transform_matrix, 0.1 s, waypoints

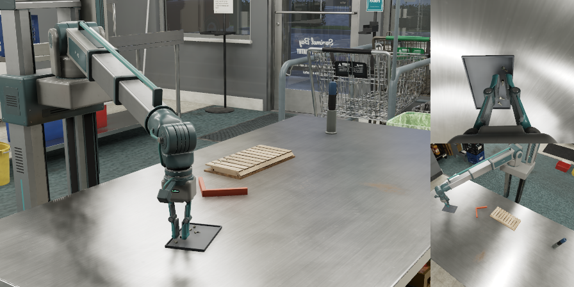R 826 -395 24, 0 0 -100, -93 -36 0, 11. Base. Camera 1687 -1411 578, -58 78 -25, 81 59 -1
matrix: 0.364 -0.932 0.001 0.826 -0.932 -0.364 0.000 -0.395 0.000 -0.001 -1.000 0.024; gripper: 0.011
base: 0.000 0.000 0.000

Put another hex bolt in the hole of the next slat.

matrix: 0.359 -0.933 0.007 0.824 -0.933 -0.359 -0.004 -0.395 0.006 -0.005 -1.000 0.017
base: 0.000 0.001 0.000
